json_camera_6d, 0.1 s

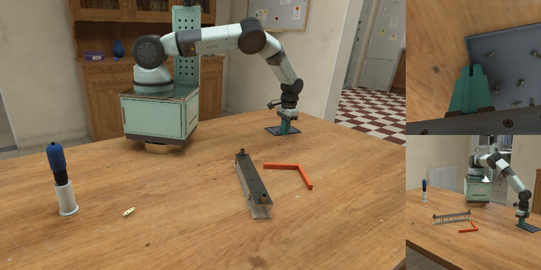R 387 -15 1194, -2 92 40, -32 -38 87, 3. Camera 472, 2 -92 -40
{"arm": {"position": [0.387, -0.015, 1.194], "rotation": [-0.947, 0.113, -0.299, -0.319, -0.384, 0.866], "gripper": 0.003}}

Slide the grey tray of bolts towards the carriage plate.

{"arm": {"position": [0.384, -0.008, 1.180], "rotation": [-0.947, 0.111, -0.301, -0.320, -0.381, 0.867], "gripper": 0.000}}
